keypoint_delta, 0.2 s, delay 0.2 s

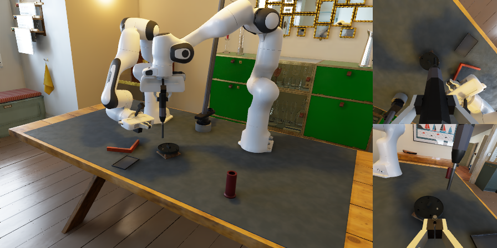R -188 509 1300, 83 13 -54, -53 -13 -84, 2. L -101 327 1192, 0 100 0, -99 0 -12, 32. Camera 633, 1 35 94, 100 -3 0

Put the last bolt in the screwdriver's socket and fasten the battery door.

R506544512500464496504470504 L453490577531501505468500498
